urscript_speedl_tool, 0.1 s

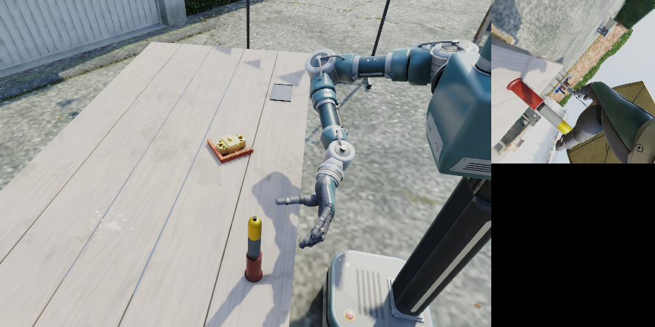R 106 610 446, -91 8 -41, 42 21 -88, 96, tips 15 -12 123, 21 105 125, 4 106 125, -12 107 122, -28 105 102. Base. Camera 1538, 0 69 73, 100 1 0

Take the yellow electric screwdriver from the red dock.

speedl(in_tool([-0.003, -0.010, 0.119, -0.03, 0.14, 0.02]), a=5)
rq_move(0)
set_thumb([0.000, 0.000, 0.000])
set_index([0.000, 0.000, 0.000])
set_middle([0.000, 0.000, 0.000])
set_ring([0.000, 0.000, 0.000])
set_little([0.000, 0.000, 0.000])
set_base([0.000, 0.000, 0.00])
